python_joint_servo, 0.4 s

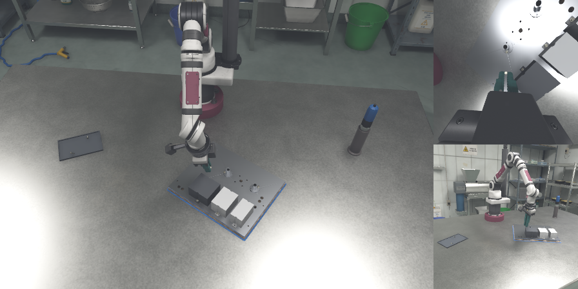R joints -5 41 98 -8 65 -113, 358 69 70, -26 12 -96, 96 8 -26, 6. Camera 1034 167 965, -65 -7 -76, -10 99 0
arm.servo_j([-0.094, 0.718, 1.717, -0.137, 1.143, -1.965])
arm.gripper.move(0.006)

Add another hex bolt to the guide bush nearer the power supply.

arm.servo_j([-0.161, 0.778, 1.676, 0.292, 1.028, -2.309])
arm.gripper.move(0.000)
